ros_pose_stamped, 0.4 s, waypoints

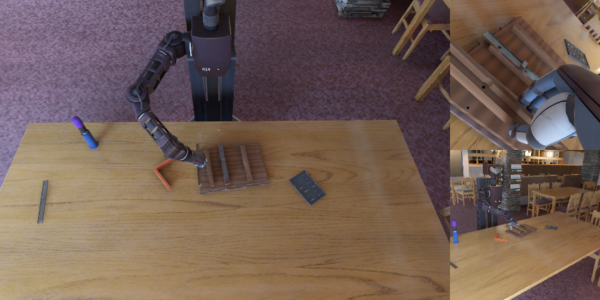R 529 -80 70, 0 1 -100, -12 99 0, 11, tips 12 26 105, 20 51 105, 5 49 106, -8 34 51, -18 34 46. Base. Camera 1145 -15 1180, -52 4 -85, 6 100 2
pose: {position: {x: 0.5294, y: -0.0796, z: 0.0703}, orientation: {x: -0.058, y: 0.998, z: 0.003, w: 0.002}}
gripper: {position: 0.0112}
thumb: {thumb_x: 0.0124, thumb_y: 0.0260, thumb_z: 0.1046}
index: {index_x: 0.0196, index_y: 0.0507, index_z: 0.1052}
middle: {middle_x: 0.0047, middle_y: 0.0490, middle_z: 0.1057}
ring: {ring_x: -0.0080, ring_y: 0.0344, ring_z: 0.0511}
little: {little_x: -0.0181, little_y: 0.0339, little_z: 0.0462}
base: {forward: 0.0000, left: 0.0000, turn_left: 0.000}

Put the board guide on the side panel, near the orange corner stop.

pose: {position: {x: 0.5318, y: -0.0766, z: 0.0537}, orientation: {x: -0.081, y: 0.997, z: 0.014, w: 0.002}}
gripper: {position: 0.0000}
thumb: {thumb_x: 0.0123, thumb_y: 0.0309, thumb_z: 0.1035}
index: {index_x: 0.0191, index_y: 0.0485, index_z: 0.1043}
middle: {middle_x: 0.0046, middle_y: 0.0457, middle_z: 0.1044}
ring: {ring_x: -0.0080, ring_y: 0.0345, ring_z: 0.0510}
little: {little_x: -0.0178, little_y: 0.0334, little_z: 0.0466}
base: {forward: 0.0000, left: -0.0002, turn_left: 0.000}
